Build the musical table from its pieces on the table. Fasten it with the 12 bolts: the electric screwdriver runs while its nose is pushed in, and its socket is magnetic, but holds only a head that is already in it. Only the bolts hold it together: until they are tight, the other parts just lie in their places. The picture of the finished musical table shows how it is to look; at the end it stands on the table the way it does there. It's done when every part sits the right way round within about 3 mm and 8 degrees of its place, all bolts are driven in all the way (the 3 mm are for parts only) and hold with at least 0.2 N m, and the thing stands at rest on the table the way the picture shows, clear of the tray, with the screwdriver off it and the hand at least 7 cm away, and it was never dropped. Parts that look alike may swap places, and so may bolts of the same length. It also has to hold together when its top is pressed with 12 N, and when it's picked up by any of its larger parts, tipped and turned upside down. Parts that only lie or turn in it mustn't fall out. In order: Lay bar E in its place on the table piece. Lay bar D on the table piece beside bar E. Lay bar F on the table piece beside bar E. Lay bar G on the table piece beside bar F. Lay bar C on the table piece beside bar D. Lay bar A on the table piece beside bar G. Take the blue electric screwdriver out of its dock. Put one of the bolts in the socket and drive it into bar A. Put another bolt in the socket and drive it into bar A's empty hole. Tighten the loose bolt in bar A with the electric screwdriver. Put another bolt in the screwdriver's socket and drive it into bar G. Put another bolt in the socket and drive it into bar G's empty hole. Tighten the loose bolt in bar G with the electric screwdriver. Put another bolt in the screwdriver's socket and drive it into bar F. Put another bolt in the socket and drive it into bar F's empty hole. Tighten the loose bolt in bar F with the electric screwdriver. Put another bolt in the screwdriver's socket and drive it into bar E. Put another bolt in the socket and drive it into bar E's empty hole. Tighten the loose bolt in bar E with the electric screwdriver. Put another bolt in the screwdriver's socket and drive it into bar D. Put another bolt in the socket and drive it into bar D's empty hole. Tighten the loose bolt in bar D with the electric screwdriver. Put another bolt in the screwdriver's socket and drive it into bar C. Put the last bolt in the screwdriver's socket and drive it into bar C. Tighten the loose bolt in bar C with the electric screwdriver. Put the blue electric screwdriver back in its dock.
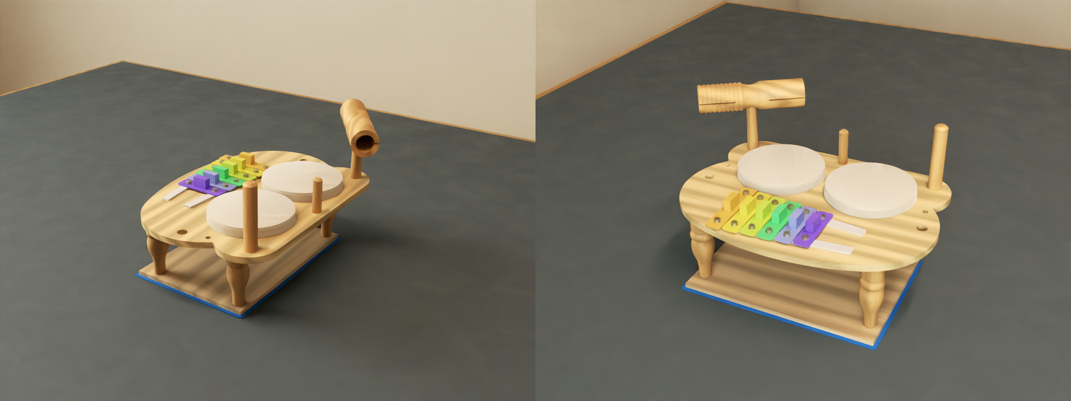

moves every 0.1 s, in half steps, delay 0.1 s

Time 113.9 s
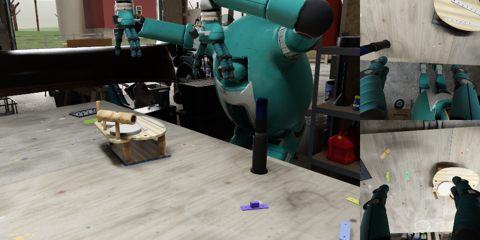C516 R450520561499600500561500420126t500425646i512574647m488574647e449495629 L523534497500600500439500579126t500575645i512426647m488426647e581497455

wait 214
R498502500t500501500i500499500m500499500 L504500497t500498501i500501501m500501501
R493508505500496500500t500505502i500496501m500496501 L509502486t500495502i500504502m500504502e524488497
R486518511500492500500t500511504i500492503m500492503e502496522 L523502471500498500500t500489504i500509503m500509503e548480495
R475530517500486500500t500522505i500483504m500483504e505492536 L545504448500494500500t500479505i500517504m500517504
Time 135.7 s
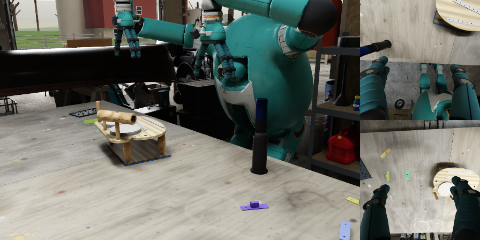C516 R448522563499600500563500422123t500430647i512570648m488570648e449495631 L525533494499600500439500579124t500570647i512429648m488429648e586495455

R466544525500480500500t500521504i500484504m500484504e505492544 L562508433500494500500t500479505i500516504m500516504e598496491
R463544528500476500500t500526502i500480503m500480503e507488547 L564506424500494500500t500474502i500520503m500520503
R463550532500476500500t500515500i500488501m500488501 L567510426500494498500t500485500i500512501m500512501
R461538530498476500500t500514499i500488500m500488500 L566498424498494500500t500486499i500512500m500512500
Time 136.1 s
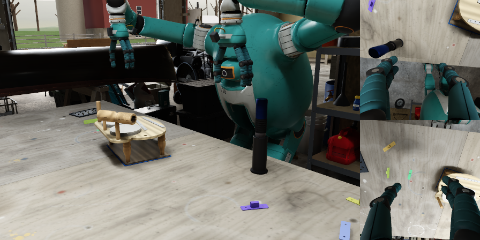C516 R440532569499600500575500434075t500457651i512550652m488550652e450494640 L539535478499600500435500576076t500543652i512450652m488450652e608494454

R461552530500478500500t500506497i500493498m500493498 L573506424500494500500t500495497i500506498m500506498
R458548527500478500500t500510495i500490497m500490497 L572504422500492500500t500490495i500510497m500510497
R460546526500476502500t500508495i500491496m500491496 L572504422500492500500t500493495i500508496m500508496
R461548528500476502500t500489497i500504497m500504497 L570504423500494500500t500512496i500497496m500497496
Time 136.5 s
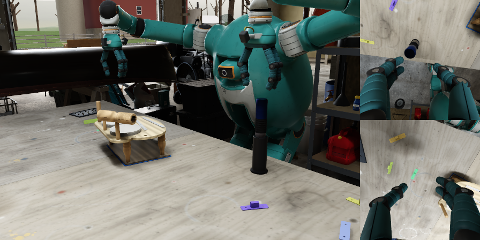C516 R432543575500600500586500448052t500468647i512538649m488538649e451498646 L555536461499600500431499572054t500533647i512462649m488462649e629489460

R459548531500476500500t500491499i500501498m500501498 L570504423500494498500t500512498i500495497m500495497
R459548531500478500500t500484500i500510499m500510499 L571508425500494498500t500513499i500491498m500491498e552484537
R459546529500478500500t500496499i500502499m500502499e503510518 L571512427498492500500t500501500i500499500m500499500
R461548528500476500500 L568522431498492500500t500499500i500501500m500501500
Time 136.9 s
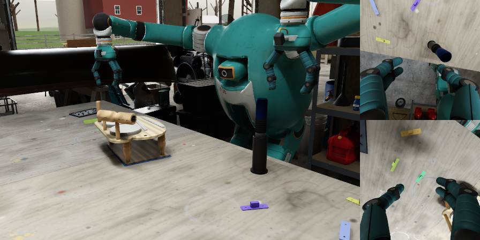C516 R423554582500600500593500464072t500455646i512544647m488544647e451502650 L571538444500600501428499569073t500545645i512455646m488455646e641485469

R461544528500476502500t500504500i500496500m500496500 L561532435498494500500t500495500i500505500m500505500
R463550530500476502500t500501500i500499500m500499500 L552554441500494498500t500495500i500505500m500505500e514502509
R463544528500478500500t500509500i500493500m500493500 L544566446500494498500t500495500i500505500m500505500
R462544526500478500500t500519497i500486498m500486498 L543574451498494500500t500495500i500505500m500505500
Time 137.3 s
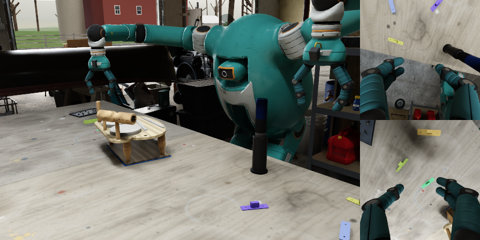C516 R414564588500600500598500482065t500458646i512541647m488541647e452505653 L582549431500600501424500566063t500540646i512460647m488460647e645484471

R464546525500476500500t500521497i500484498m500484498 L546580452498492500500t500495500i500510500m500510500
R465548527500476500500t500528492i500476495m500476495 L543580451500492500500t500495500i500505500m500505500
R463548530500478502500t500521494i500480496m500480496 L543580449500494500500t500490500i500509500m500509500
R461548528500478502500t500493503i500501502m500501502 L541580451498494500500t500495499i500503499m500503499
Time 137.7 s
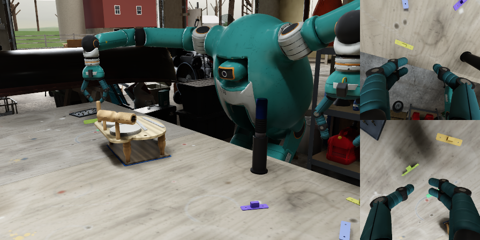C516 R405575595500600501600500502008t500490639i512515643m488515643e452509653 L593569419500600501421499561045t500532646i512469647m488469647e643486470

R462544526500480500500t500487506i500507504m500507504 L540576455498494498500t500488497i500510498m500510498
R473538520500484500500t500486506i500509504m500509504 L531566461498494500500t500479494i500517496m500517496
R482528512498490502500i500504501m500504501 L523554471t500472489i500523493m500523493
R493518504 L515534485t500476491i500521494m500521494
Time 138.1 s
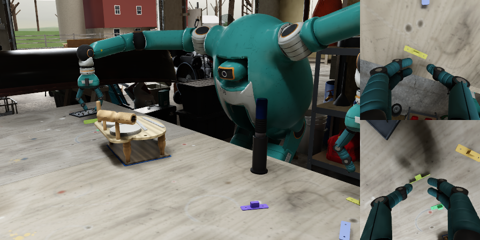C516 R400583599499600500599501512033t500475646i512524647m488524647e451512652 L600582411499600500419499558003t500508638i512488642m488488642e640491466

R500508500500500500500t500499500 L505516495t500511505i500494503m500494503
R502504500 L502506500500498498500t500519509i500487506m500487506
R500502500
L500500500500500500500
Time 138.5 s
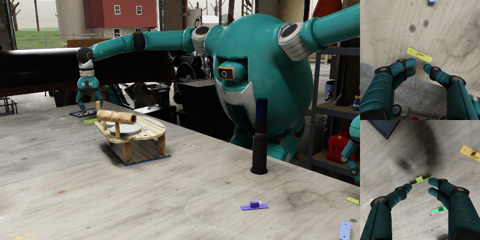C516 R400584599500600500599500512034t500474646i512525647m488525647e451513652 L600584411500600500418500558024t500521645i512480646m488480646e639492465

hold
hold
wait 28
R500500500500498500500
R498502502500486500500
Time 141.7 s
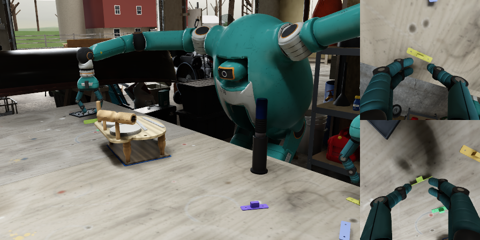C516 R400583599500600500599500512034t500474646i512525647m488525647e451513652 L600584411500600500418500558028t500523645i512478647m488478647e639492465

R495508505500468500500
R494516509500446500500
R491520514500426500500
R490524512500432500500
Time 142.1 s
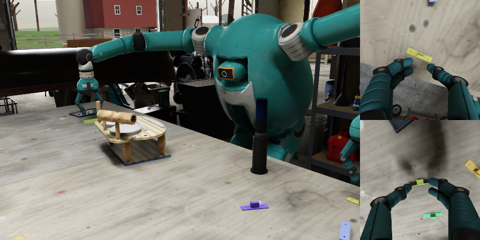C516 R398586601500600500587500549034t500474646i512525647m488525647e451515652 L600584411500600500418500558028t500523645i512478647m488478647e639492465

R493526507500454500500
R498524502500476500500
R502522498
R504516491
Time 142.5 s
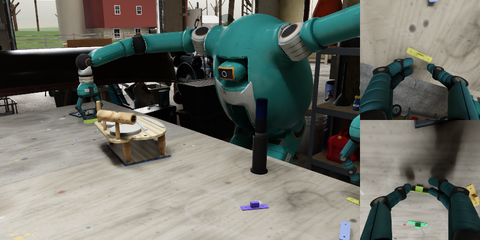C516 R398592601500600500574500567034t500474646i512525647m488525647e451517651 L600583411500600500418500558028t500523645i512478647m488478647e639492465

R506508487
R509500486
R511498486
R509498486
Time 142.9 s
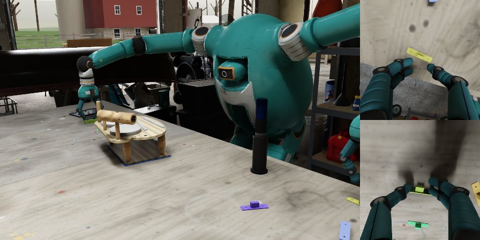C516 R400592598500600500574500567034t500474646i512525647m488525647e451518650 L600583411500600500418500558028t500523645i512478647m488478647e639492465

R506500489e499494494
R503500493
L500500500
hold
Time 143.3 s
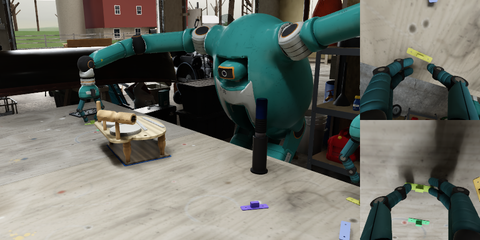C516 R400592597500600500574500567034t500474646i512525647m488525647e451517649 L600583411500600500418500558028t500523645i512478647m488478647e639491465

hold
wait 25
Rt500501500i500499500m500499500
R501500496500508500500
R501502494500520500500
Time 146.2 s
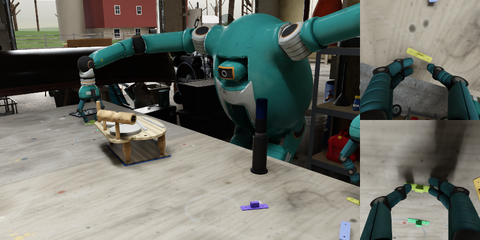C516 R401592596500600500577500563033t500475646i512525647m488524647e451517649 L600583411500600500418500558028t500523645i512478647m488478647e639491465

R504502489500542500500t500502500i500498500m500498500
R507502484500566500500t500505498i500496499m500496499
R509502484500570500500
R507504486500558500500t500505499i500497499m500497499
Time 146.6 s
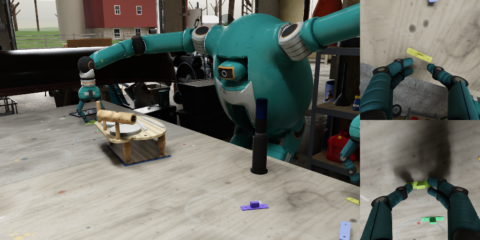C516 R402593594500600500596500529026t500478644i512522646m488522646e450518648 L600583411500600500418500558028t500523645i512478647m488478647e639491465

R504504491500536500500i500498500m500498500
R501504496500516500500
R500504500t500502500i500498500m500498500
Rt500498501i500501501m500501501
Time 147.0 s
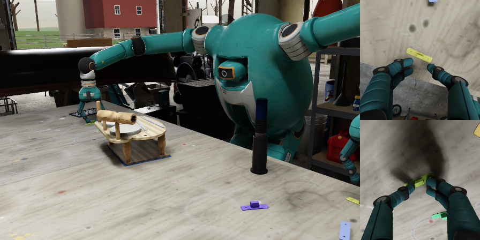C516 R402594592500600500599500512021t500481644i512520646m488520646e450518647 L600583411500600500418500558028t500523645i512478647m488478647e639491465

Rt500502501i500497501m500497501
Ri500497501m500497501
Rt500504500i500495500m500495500
Rt500504501i500495500m500494500
Rt500504500i500495500m500494500
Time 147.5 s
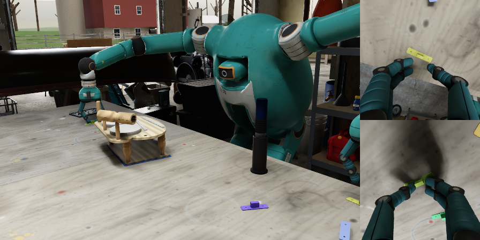C516 R402594592500600500599500512016t500483645i512517647m488516647e450518647 L600583411500600500418500558028t500523645i512478647m488478647e639491465

Rt500499500i500495500m500495500
Ri500499500m500494500
Rm500494500
Rm500494500
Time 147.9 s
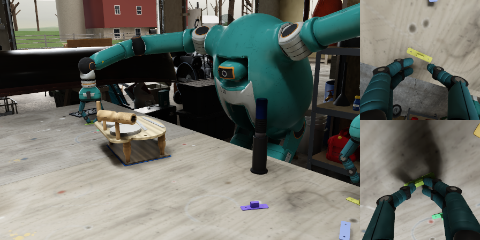C516 R402594592500600500599500512012t500483646i512514647m488510647e450518647 L600583411500600500418500558028t500523645i512478647m488478647e639491465

Rt500502499i500498499m500499499
Rt500505498i500495498m500498498
hold
hold
hold
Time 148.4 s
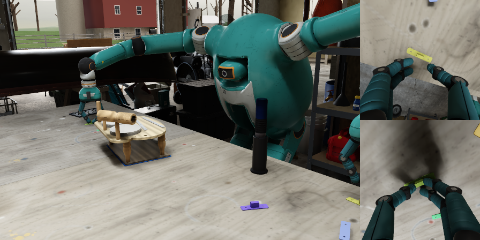C516 R402594592500600500599500512008t500484645i512514646m488505645e450518647 L600583411500600500418500558028t500523645i512478647m488478647e639491465

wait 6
Ri500495499
R500498500
R500488500
R503476495
R513458485
R527448470
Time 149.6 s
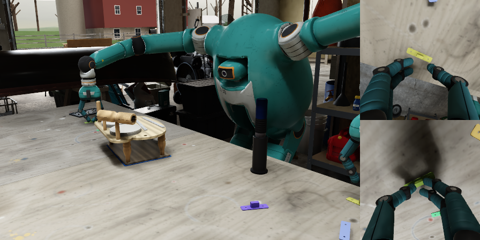C516 R404589591500600500599500512008t500484645i512514647m488505645e450516648 L600583411500600500418500558028t500523645i512478647m488478647e639491465

R543448449
R552454433
R557458426500502500500
R557460426
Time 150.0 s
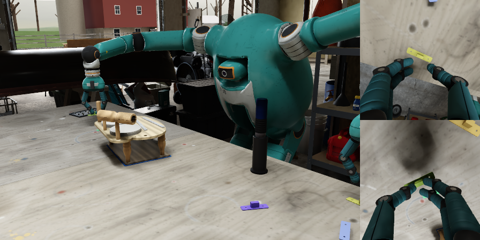C516 R413579580499600500599501512008t500484645i512514647m488505645e449513644 L600583411500600500418500558028t500523645i512478647m488478647e639491465

R559458427e491486457
R561458425
R558462421
R555466420i500495498
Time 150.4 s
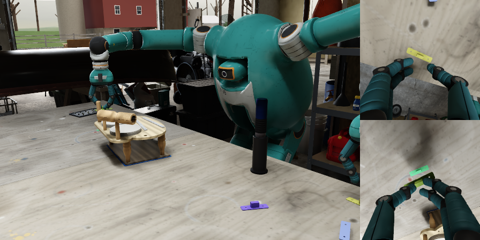C516 R427569561499600500599501511008t500484645i512514647m488505645e447511633 L600583411500600500418500558028t500523645i512478647m488478647e639492465

R556470424
R557472426500502498500
R556480424
R558490421
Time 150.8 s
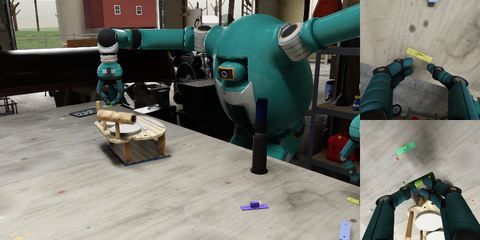C516 R438564546500600500600500510008t500484645i512513647m488505645e448510618 L600583411500600500418500558028t500523645i512478647m488478647e639492465

R562494421
R564494420
R564496420500502502500
R564500420
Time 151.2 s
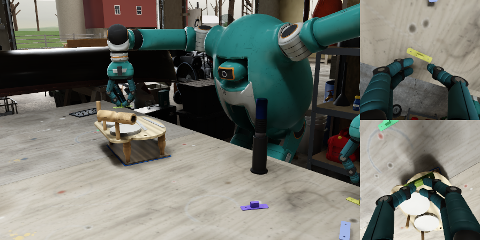C516 R451562528500600500600500510008t500484645i512513647m488505645e451510600 L600583411500600500418500558028t500523645i512478647m488478647e639492465

R567500417
R569500417
R564502422t500503499
R554506434
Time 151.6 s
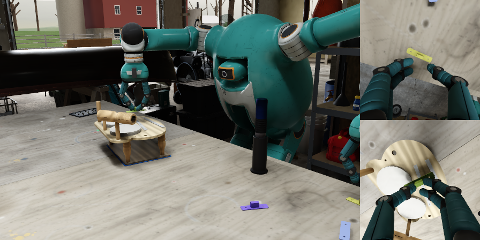C516 R468563508499600500600501509008t500484645i512513647m488505645e460510582 L600583411500600500418500558028t500523645i512478647m488478647e639492465

R542510453
R527512472
R512512487
R504510497
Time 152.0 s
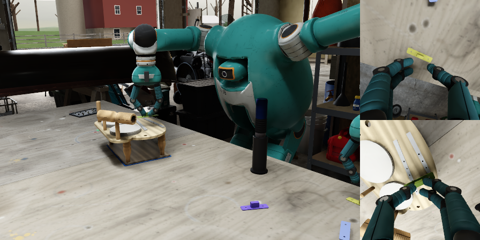C516 R474565501499600500600501509008t500484645i512513647m488505645e465511575 L600583411500600500418500558028t500523645i512478647m488478647e639492465

hold
hold
hold
hold
hold
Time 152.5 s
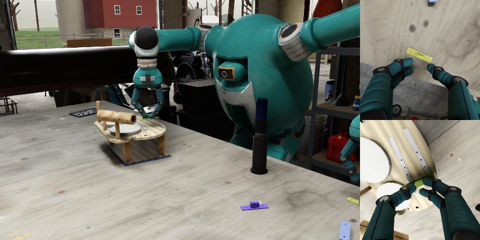C516 R474566501499600500600501509008t500484645i512513647m488505645e465512575 L600583411500600500418500558028t500523645i512478647m488478647e639492465

hold
hold
hold
hold
hold
hold
hold
Ri500495498
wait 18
R500500500500502500500
R500504500
R498508502500502500500
R501514504500504500500
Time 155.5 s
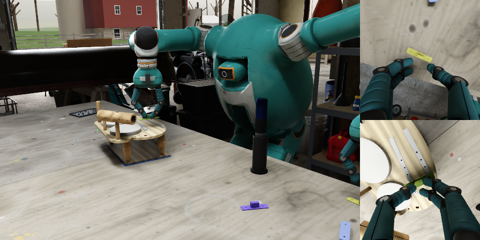C516 R474567501499600500600501508008t500484645i512513647m488505645e465512575 L600583411500600500418500558028t500523645i512478647m488478647e639492465

R501518504500506500500
R500516502500506500500
R500512500
R500508500
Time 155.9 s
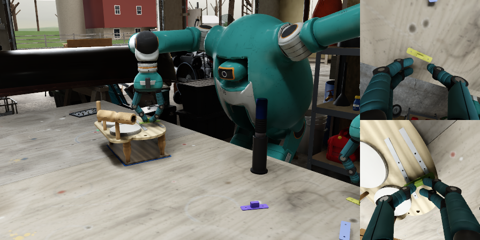C516 R474570501499600500600501504008t500484645i512513647m488505645e465514576 L600583411500600500418500558028t500523645i512478647m488478647e639492465

hold
R500502500t500503500
hold
hold
